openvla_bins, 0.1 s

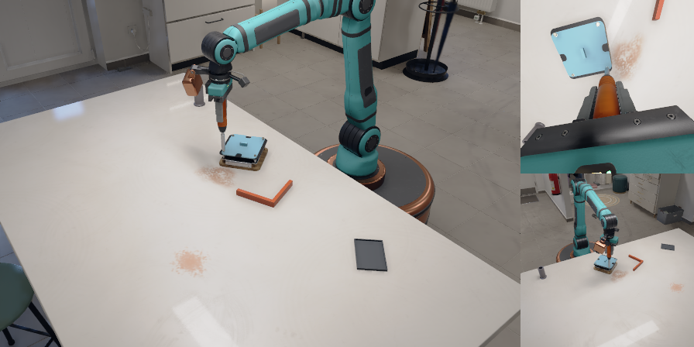R -124 -186 1589, -1 83 56, -23 55 -81, 31. Base. Camera 1691, 0 -82 -57

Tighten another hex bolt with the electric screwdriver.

128 128 128 128 128 128 1 128 128 128
